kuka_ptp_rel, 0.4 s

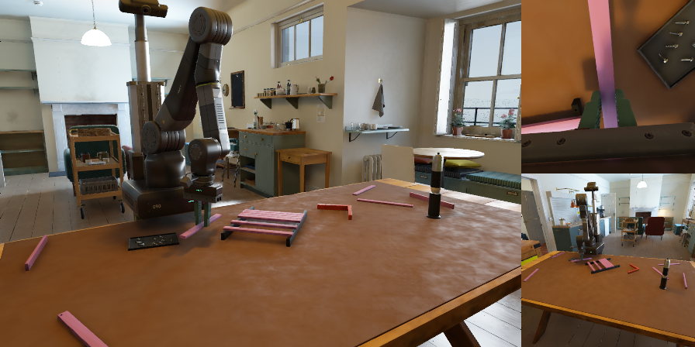R joints -19 45 125 -7 13 78, 347 22 62, -4 -4 -100, -79 -62 6, 19. Torso joints 490. Base. Camera 1356 -373 415, -84 51 -19, 52 85 -1

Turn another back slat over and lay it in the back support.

PTP_REL {A1 -17.97, A2 -1.82, A3 -0.68, A4 3.97, A5 4.38, A6 -13.60}
GRIP(0.3)
